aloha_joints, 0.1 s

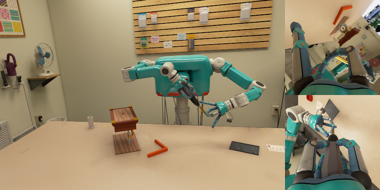R joints 84 35 -63 91 -77 63 4, 460 47 297, -3 62 -78, -42 -72 -56, 25, tips 0 -19 122, 20 0 122, 0 19 123, -18 0 122. L joints 38 51 -39 95 -60 57 21, 460 139 174, 1 -91 -42, 100 0 0, 0, tips 0 6 111, 89 0 115, 0 -6 111, -90 0 114. Torso joints 451. Base. Camera 1654 -11 643, -95 -19 -27, -17 98 -7
[0.656, 0.891, -0.687, 1.656, -1.053, 0.993, 0.371, 0.00, 0.000, 0.006, 0.111, 0.089, 0.000, 0.115, 0.000, -0.006, 0.111, -0.090, 0.000, 0.114, 1.466, 0.605, -1.093, 1.586, -1.349, 1.092, 0.068, 0.20, 0.000, -0.019, 0.122, 0.020, 0.000, 0.122, 0.000, 0.019, 0.123, -0.018, 0.000, 0.122, 0.451, 0.000, 0.000, 0.000]

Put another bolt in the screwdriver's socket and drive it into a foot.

[0.656, 0.890, -0.687, 1.657, -1.054, 0.992, 0.373, 0.00, 0.000, 0.003, 0.110, 0.091, 0.000, 0.113, 0.000, -0.003, 0.109, -0.091, 0.000, 0.113, 1.456, 0.598, -1.072, 1.582, -1.359, 1.114, -0.198, 0.08, 0.001, 0.006, 0.107, -0.014, -0.003, 0.099, 0.006, -0.015, 0.099, 0.011, -0.003, 0.103, 0.451, 0.000, 0.000, 0.000]
